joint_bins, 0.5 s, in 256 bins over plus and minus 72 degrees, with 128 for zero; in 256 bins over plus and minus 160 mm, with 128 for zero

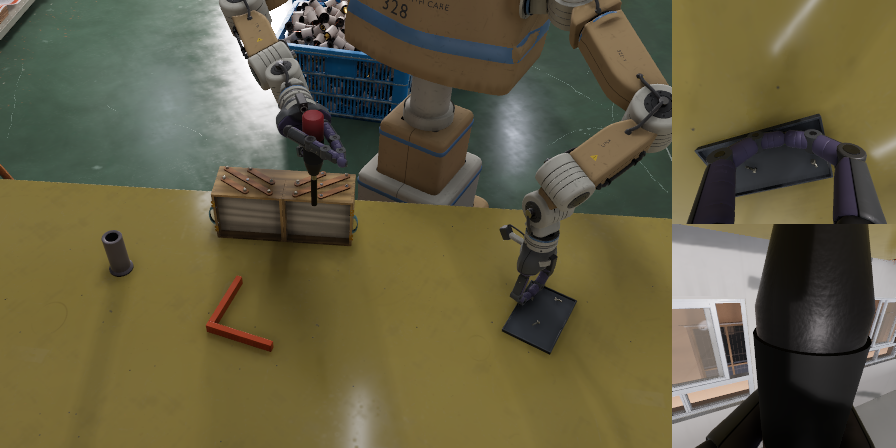R joints 74 10 -84 73 6 -10 -16, 612 101 1119, 64 77 1, -77 64 3, 0, tips 0 24 142, 0 31 157. L joints 62 55 -80 86 -76 -20 104, 368 431 762, 2 8 -100, -97 25 0, 0, tips 0 8 130, 0 -6 130. Torso joints 497. Base. Camera 1282 576 1781, -60 -39 -70, -56 83 1

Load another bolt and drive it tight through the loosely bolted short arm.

128 128 128 128 128 128 128 0 128 128 128 128 128 128 140 131 118 135 125 134 135 1 128 128 128 128 128 128 127 128 128 128
